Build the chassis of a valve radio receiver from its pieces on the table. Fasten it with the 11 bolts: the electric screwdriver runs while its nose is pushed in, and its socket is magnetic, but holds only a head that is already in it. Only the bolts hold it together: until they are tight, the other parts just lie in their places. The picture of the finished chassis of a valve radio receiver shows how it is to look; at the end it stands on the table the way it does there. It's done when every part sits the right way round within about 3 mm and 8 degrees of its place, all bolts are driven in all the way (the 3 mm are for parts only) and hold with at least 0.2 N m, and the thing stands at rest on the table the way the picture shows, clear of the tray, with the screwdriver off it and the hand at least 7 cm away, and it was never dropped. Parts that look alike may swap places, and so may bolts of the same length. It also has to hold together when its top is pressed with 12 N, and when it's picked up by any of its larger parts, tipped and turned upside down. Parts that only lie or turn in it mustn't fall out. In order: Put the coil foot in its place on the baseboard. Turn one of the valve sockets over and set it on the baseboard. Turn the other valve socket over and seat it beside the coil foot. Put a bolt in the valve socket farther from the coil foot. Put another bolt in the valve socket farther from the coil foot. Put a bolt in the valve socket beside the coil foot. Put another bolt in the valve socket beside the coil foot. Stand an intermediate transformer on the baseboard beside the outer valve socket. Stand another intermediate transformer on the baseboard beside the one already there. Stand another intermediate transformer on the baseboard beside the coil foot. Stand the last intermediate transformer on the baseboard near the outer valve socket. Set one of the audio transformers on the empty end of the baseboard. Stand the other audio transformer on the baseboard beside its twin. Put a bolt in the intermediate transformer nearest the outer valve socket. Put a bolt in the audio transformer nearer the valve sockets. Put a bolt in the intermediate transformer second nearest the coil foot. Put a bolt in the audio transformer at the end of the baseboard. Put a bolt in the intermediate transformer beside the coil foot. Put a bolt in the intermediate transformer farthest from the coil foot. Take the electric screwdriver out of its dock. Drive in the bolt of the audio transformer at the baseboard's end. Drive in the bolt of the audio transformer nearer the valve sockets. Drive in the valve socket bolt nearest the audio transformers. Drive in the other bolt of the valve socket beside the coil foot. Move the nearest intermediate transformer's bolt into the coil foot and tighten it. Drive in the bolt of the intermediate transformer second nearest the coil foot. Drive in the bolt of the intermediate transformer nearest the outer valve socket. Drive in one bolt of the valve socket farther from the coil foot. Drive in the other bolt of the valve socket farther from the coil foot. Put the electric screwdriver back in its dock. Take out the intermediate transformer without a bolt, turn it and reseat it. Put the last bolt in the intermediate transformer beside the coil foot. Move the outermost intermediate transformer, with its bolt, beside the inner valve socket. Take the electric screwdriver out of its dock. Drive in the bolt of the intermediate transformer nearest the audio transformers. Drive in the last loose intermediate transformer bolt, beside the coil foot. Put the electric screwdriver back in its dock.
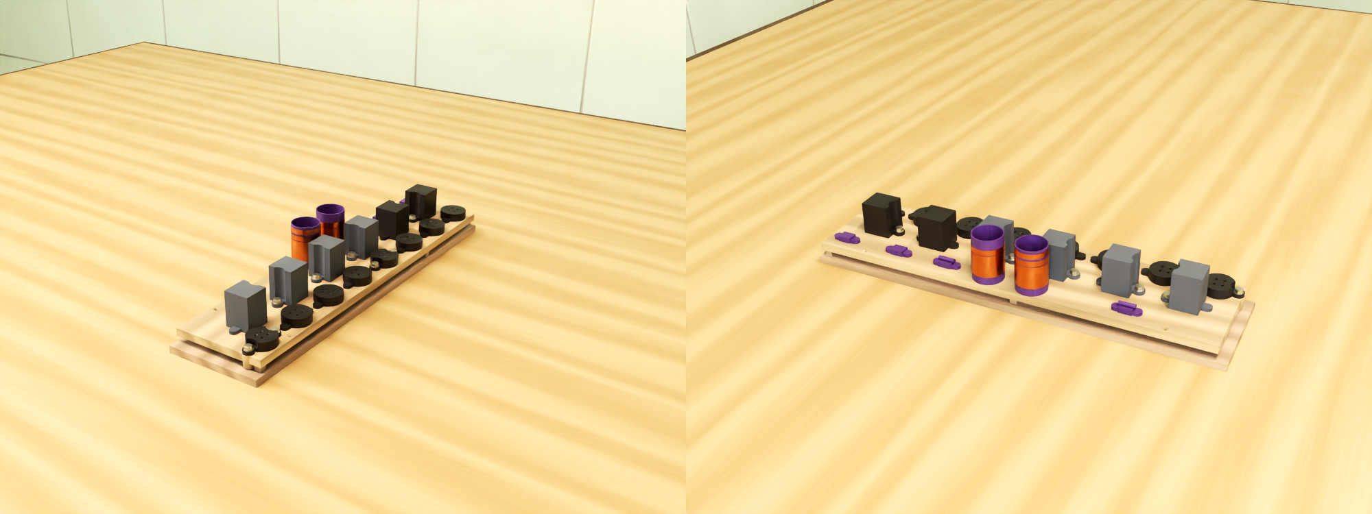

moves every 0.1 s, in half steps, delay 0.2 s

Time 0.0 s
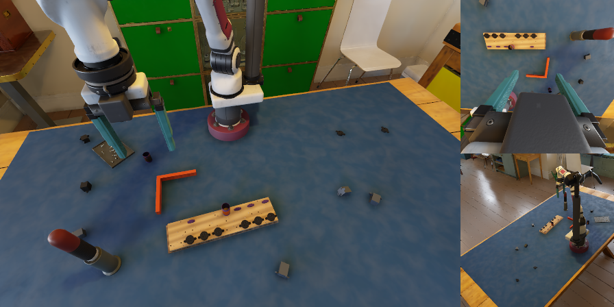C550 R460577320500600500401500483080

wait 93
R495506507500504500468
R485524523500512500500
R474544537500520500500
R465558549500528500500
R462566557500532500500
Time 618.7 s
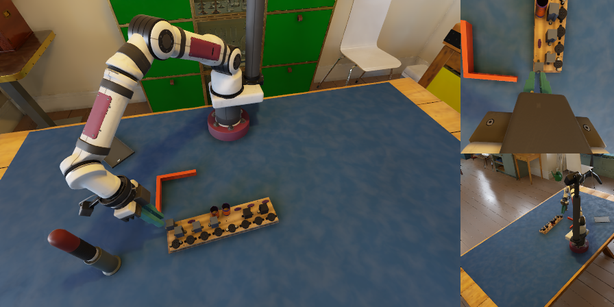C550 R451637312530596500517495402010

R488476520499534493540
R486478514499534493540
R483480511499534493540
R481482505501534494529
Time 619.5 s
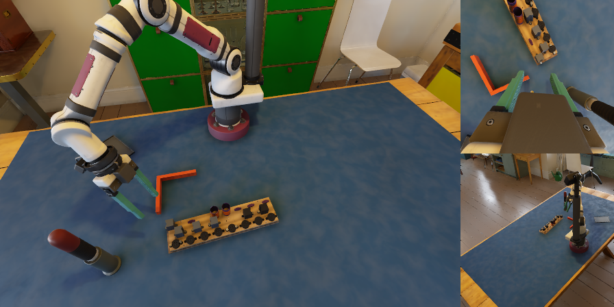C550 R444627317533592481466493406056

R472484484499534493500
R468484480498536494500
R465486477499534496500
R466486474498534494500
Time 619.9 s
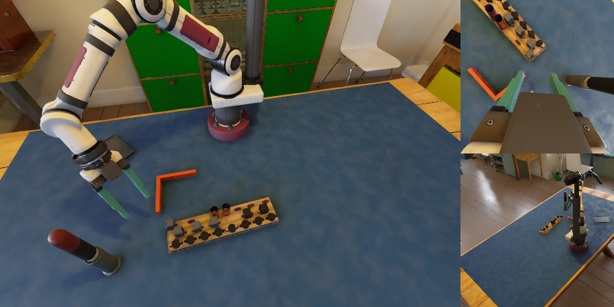C550 R438623314532590472443495418056

R462486469498534494500
R456486466496536495500
R454486463496536495500
R454486460499534496500
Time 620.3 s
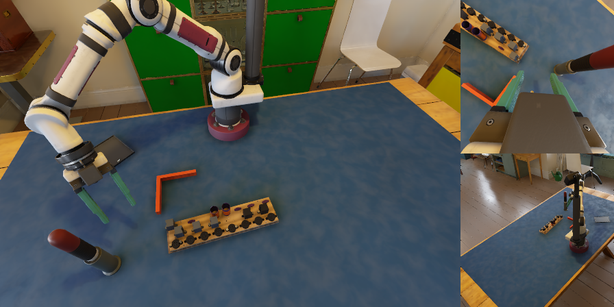C550 R429620307527588462421497438056

R452484457499532496500
R454486460497530497500
R463490468496524498500
R475494479496516498500
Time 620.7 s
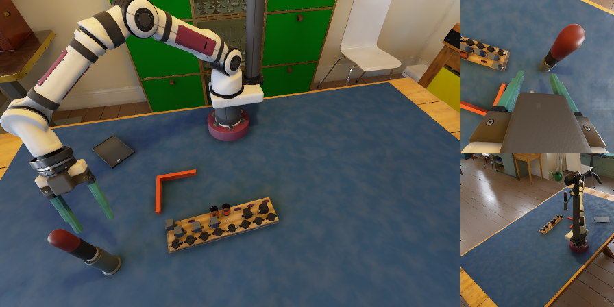C550 R420617299521587456410500457056

R488498489
hold
hold
hold
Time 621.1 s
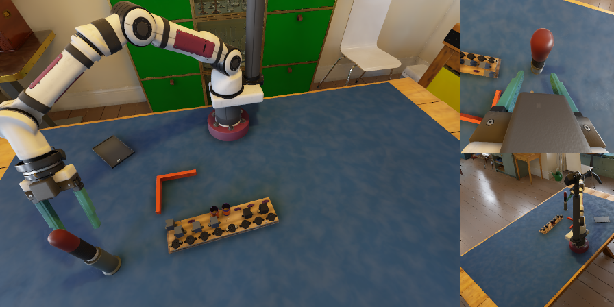C550 R416616296518586453406501466056

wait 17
R502502493
R507508476
R512512464
R514512457
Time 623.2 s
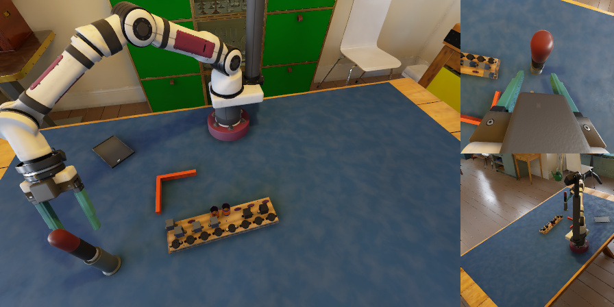C550 R416616294518586453406500466056

R514512457
R515512462
R511508473
R504504486
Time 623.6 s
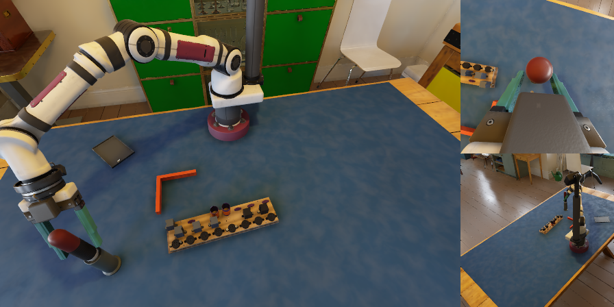C550 R419620285518587453406501465056

hold
hold
R500498500500500500460
R500500500500500500460
R500500500500500500460
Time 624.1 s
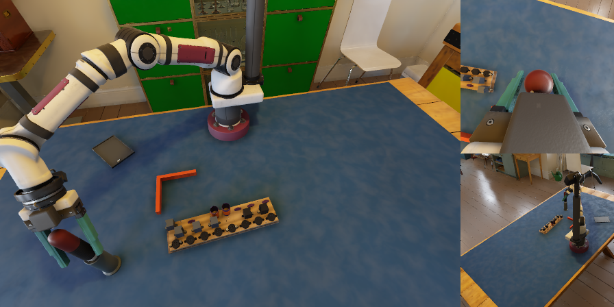C550 R420620283518586453406500465056

R500500500500500500460
R500500500500500500468
hold
hold
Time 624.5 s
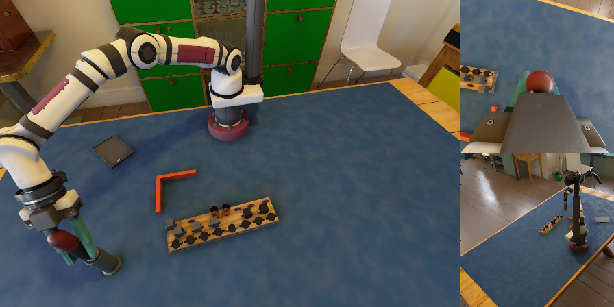C550 R420620283518586453406501465030

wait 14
R499490498
R499474498501500502500
R502456499
R504442499
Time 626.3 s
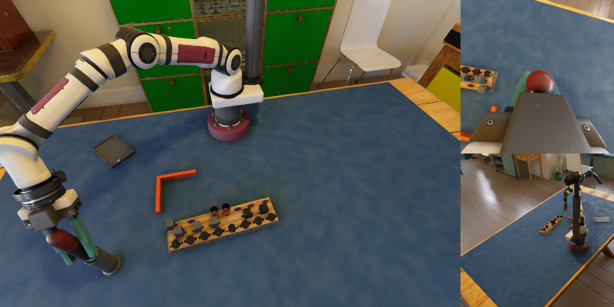C550 R420619283518587453406501466030

R502422499
R500404500
R507400505500498500500
R519406508500496500500
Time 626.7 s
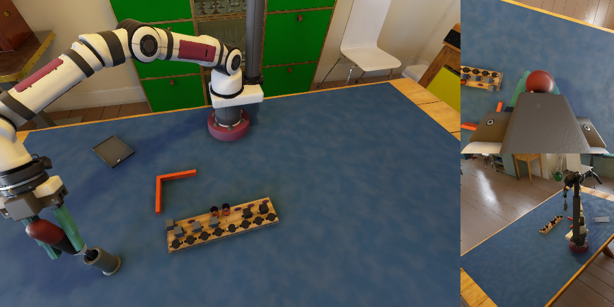C550 R420605283517587454406500466030

R548436515500488500500
R581470526499478498500
R600494534499474498500
R606502540502474499500
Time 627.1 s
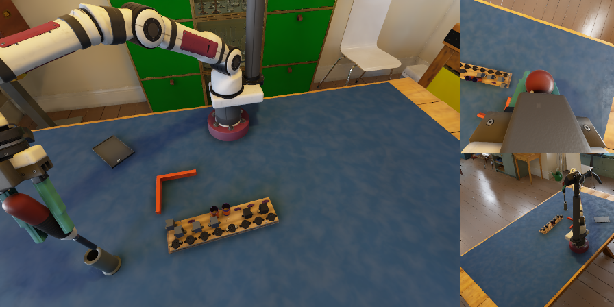C550 R428588285519587454408500460030

R606506540504472499500
R601510538503472497500
R600514537502472499500
R602514535502472499500
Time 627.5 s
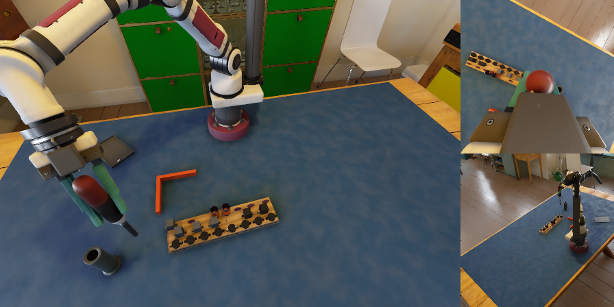C550 R452590294529587459419500442030

R605516536502474499500
R606516537502474499500
R604518538502472499500
R603520540502472499500
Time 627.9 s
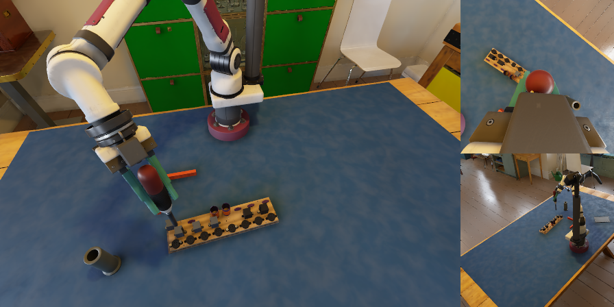C550 R474593302536587466431499427030

R601520538502474499500
R601522538502474499500
R601526538502474499500
R599528538500474497500
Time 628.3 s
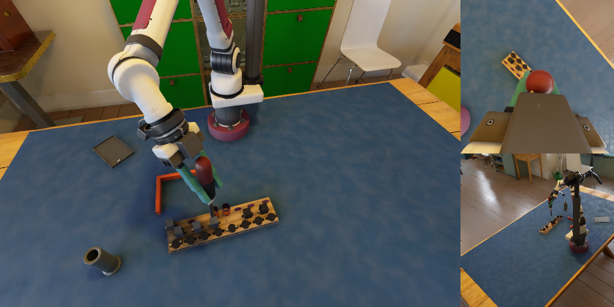C550 R493597309541587472444500417030

R593532535500474497500
R589538533502476499500
R566542523502484499500
R531544513
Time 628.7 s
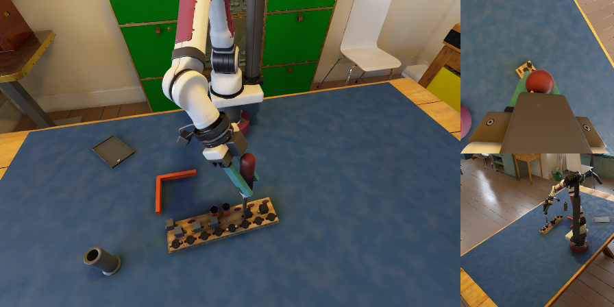C550 R514604316545587481461500408030

R509532505502496499500
R501512502500498500500
hold
hold
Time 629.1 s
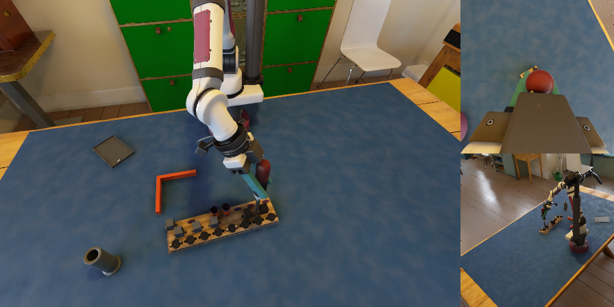C550 R520612318547587484466501406030

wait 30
R501500502
R505502503
R508504504
R509504505
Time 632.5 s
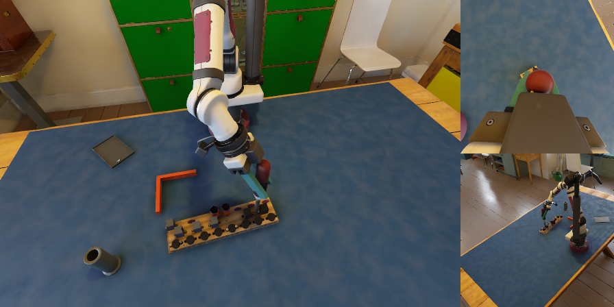C550 R520612319547587483466500406030

R508502504
R504502502
R503502500
R501502502
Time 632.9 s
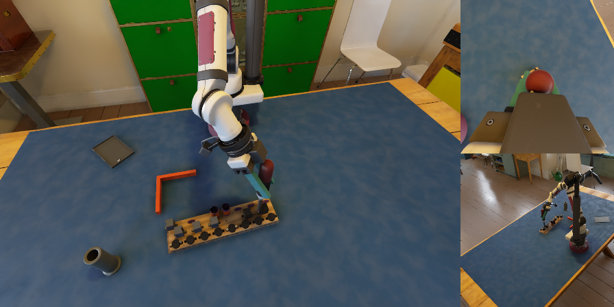C550 R522613319547587483466500406030

R500504500
R496504498
R496504498
R499502498
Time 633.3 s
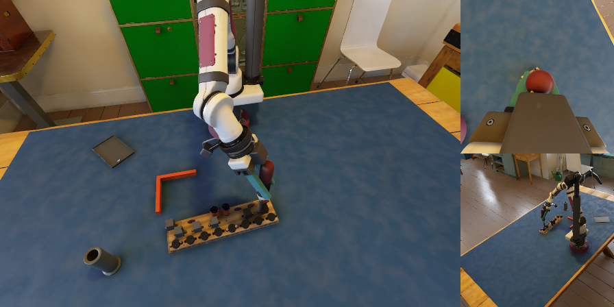C550 R522615319547587484466500406030

R503502500
R504500502
R501500504
R497498503
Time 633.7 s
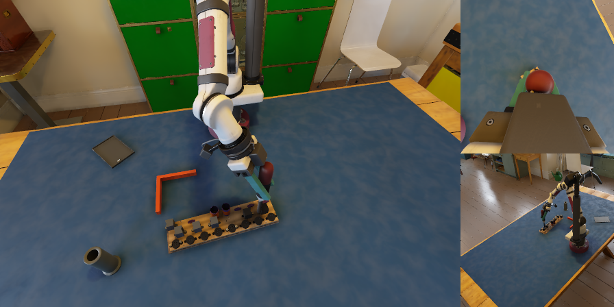C550 R522615319547587484466500406030

R496498501
R496498498
R497498497
R502494499
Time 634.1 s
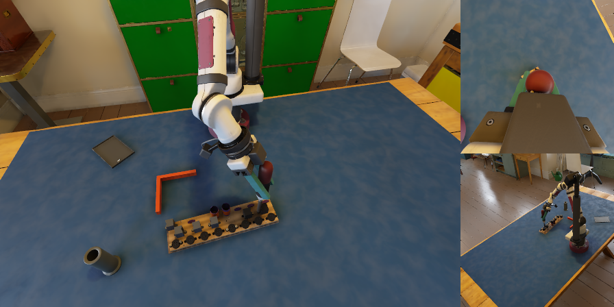C550 R522615320547587483466501406030

hold
hold
R500500500
R500504500
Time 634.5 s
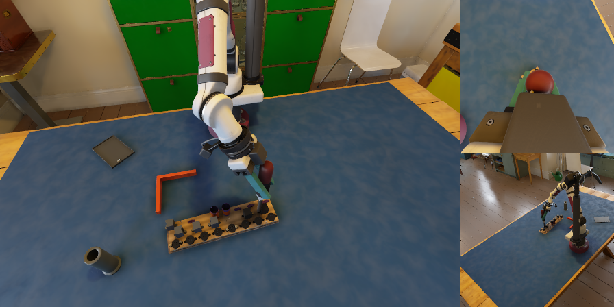C550 R522615319547587484466501406030

R500506500
R500504500
R502504499
hold
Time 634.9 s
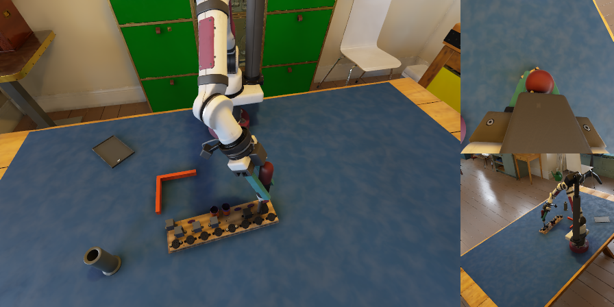C550 R522615319547587484466501406030

hold
hold
hold
hold
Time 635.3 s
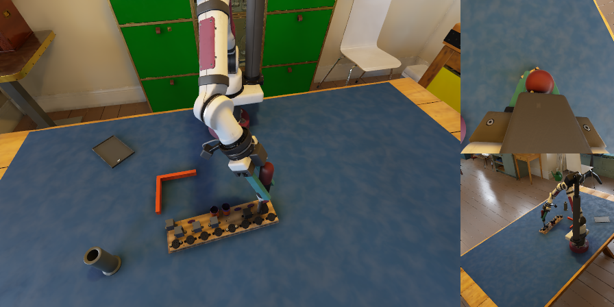C550 R522615319547587484466501406030

R500504500
hold
hold
hold
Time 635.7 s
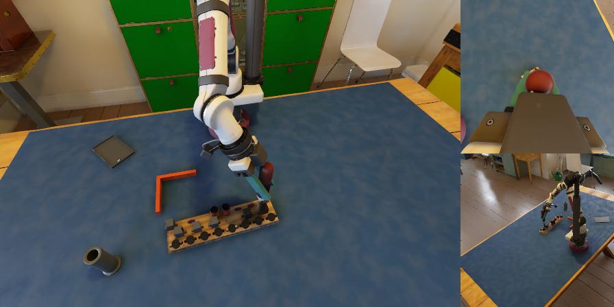C550 R522616319547587484466501406030

R500504500
hold
R502506499
hold
